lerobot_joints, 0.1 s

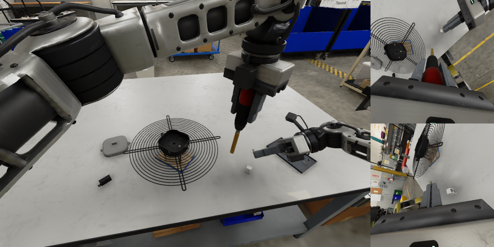R joints 59 62 -80 78 -30 66 -53, 452 -228 856, 0 91 -42, 64 -32 -70, 2. L joints 101 -14 -80 59 -84 102 24, 425 -134 1039, 0 0 -100, -77 -63 0, 35. Torso joints 373. Base. Head 0 40. Camera 125 0 1256, 77 0 -64, 0 -100 0
{"right_j1.pos": 59.1, "right_j2.pos": 61.8, "right_j3.pos": -80.4, "right_j4.pos": 77.8, "right_j5.pos": -29.6, "right_j6.pos": 66.3, "right_j7.pos": -52.6, "right_grip.pos": 1, "left_j1.pos": 101.3, "left_j2.pos": -13.8, "left_j3.pos": -79.9, "left_j4.pos": 58.8, "left_j5.pos": -84.4, "left_j6.pos": 101.6, "left_j7.pos": 23.6, "left_grip.pos": 31, "t1.pos": 373.2, "forward.pos": 0.0, "left.pos": 0.0, "turn_left.pos": 0.0, "pan.pos": 0.0, "tilt.pos": 40.0}

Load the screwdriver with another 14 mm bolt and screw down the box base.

{"right_j1.pos": 51.1, "right_j2.pos": 60.8, "right_j3.pos": -73.4, "right_j4.pos": 79.0, "right_j5.pos": -25.0, "right_j6.pos": 67.0, "right_j7.pos": -78.1, "right_grip.pos": 0, "left_j1.pos": 101.4, "left_j2.pos": -13.8, "left_j3.pos": -79.9, "left_j4.pos": 58.8, "left_j5.pos": -84.4, "left_j6.pos": 101.7, "left_j7.pos": 23.6, "left_grip.pos": 22, "t1.pos": 373.3, "forward.pos": -0.1, "left.pos": 0.2, "turn_left.pos": 0.0, "pan.pos": -0.1, "tilt.pos": 40.0}
